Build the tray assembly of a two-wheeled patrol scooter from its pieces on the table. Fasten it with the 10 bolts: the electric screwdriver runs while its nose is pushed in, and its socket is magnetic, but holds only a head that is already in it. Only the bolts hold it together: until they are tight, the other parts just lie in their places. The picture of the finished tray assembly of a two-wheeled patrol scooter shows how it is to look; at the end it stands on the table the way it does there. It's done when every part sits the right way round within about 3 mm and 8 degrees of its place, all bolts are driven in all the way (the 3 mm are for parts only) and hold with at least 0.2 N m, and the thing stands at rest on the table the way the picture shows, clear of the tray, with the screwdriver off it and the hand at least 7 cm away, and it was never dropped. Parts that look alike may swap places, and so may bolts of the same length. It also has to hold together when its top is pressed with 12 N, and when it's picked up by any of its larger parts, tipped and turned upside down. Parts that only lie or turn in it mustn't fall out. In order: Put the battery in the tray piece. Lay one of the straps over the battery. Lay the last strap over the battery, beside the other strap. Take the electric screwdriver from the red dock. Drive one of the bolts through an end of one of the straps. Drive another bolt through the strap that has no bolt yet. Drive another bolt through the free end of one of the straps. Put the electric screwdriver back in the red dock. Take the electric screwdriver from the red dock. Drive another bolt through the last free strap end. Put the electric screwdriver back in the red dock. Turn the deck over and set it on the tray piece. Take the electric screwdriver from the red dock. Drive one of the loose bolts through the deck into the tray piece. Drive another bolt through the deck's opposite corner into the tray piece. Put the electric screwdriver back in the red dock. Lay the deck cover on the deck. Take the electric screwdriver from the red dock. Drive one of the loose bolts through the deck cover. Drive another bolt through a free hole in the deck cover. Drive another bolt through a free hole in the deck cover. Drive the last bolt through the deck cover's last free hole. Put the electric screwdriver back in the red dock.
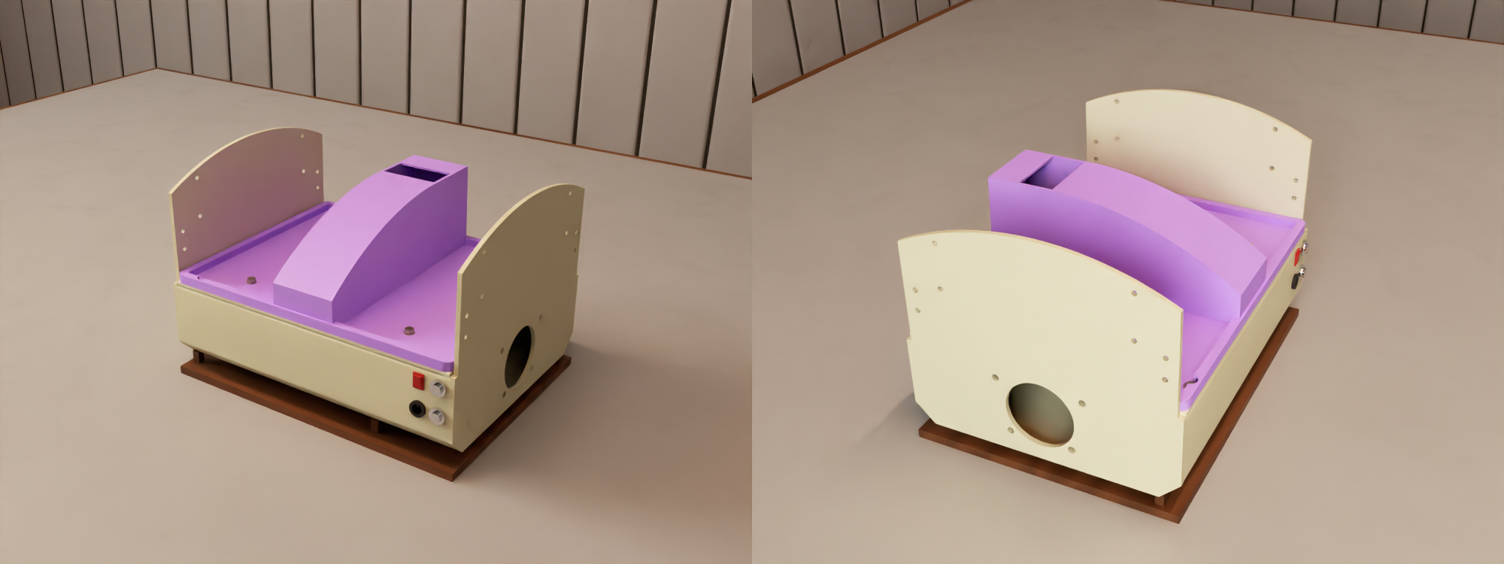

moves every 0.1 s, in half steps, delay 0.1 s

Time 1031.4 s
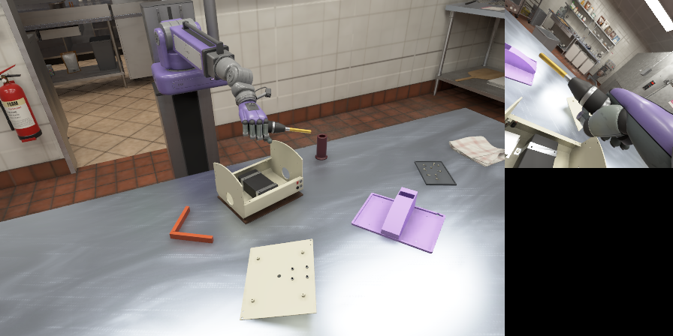C532 R504620481508596474527473408000t537565602i519532576m505528574r492526568l479528564e476577540

R537516530524516458500
R543516532526516457500l504502495
R550512536529516456500m501500499
R558508540531516454500
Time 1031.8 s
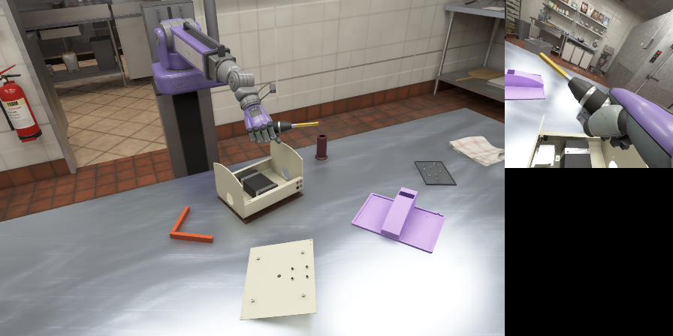C532 R514624488534593488509484402000t537565602i519532576m505529574r492526568l479528564e477579541

R565502543533518453500r500501487
R568498545535516452500
R570492544533516455500
R569488542532514457500m500501498
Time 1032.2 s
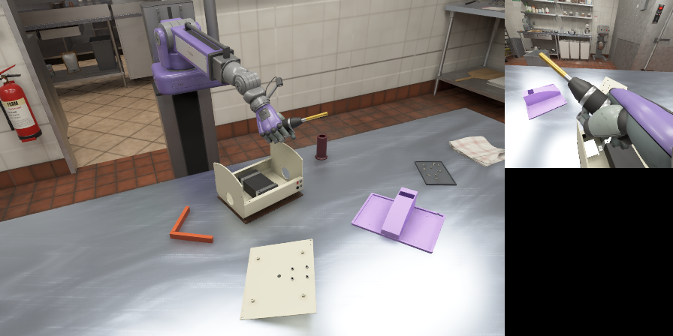C532 R529624497561579502496506400000t537565602i519532576m506529574r492526568l479528564e482581544

R566486539531512462500
R563488538532512464500
R562498538533512466500
R560508541536512469500
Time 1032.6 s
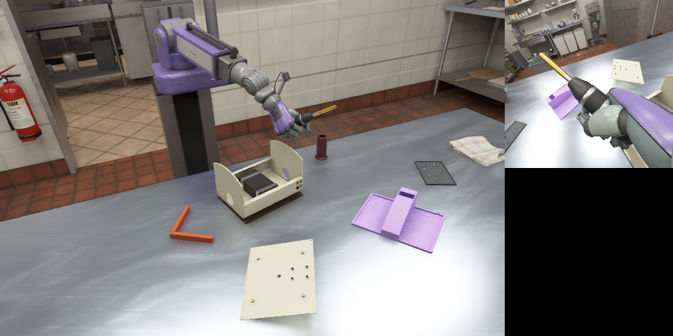C532 R544622505580559511491530405000t537565602i519532576m506529574r492526568l479528564e488583546

R558520541537512471500
R558530541540512474500
R560536541542512473500m500500499
R565536541546514474500r500502487
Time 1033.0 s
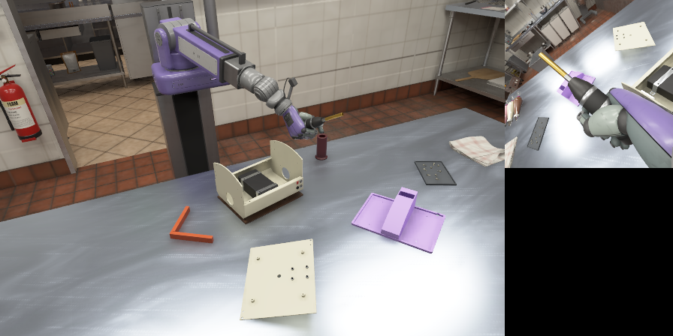C532 R557627513591538516491556418000t537565602i519532576m506529574r492526568l479528564e495590548

R567534541548516473500l504501495
R570532538552518472500m499499499
R569528529552518472500
R570524525554520473500
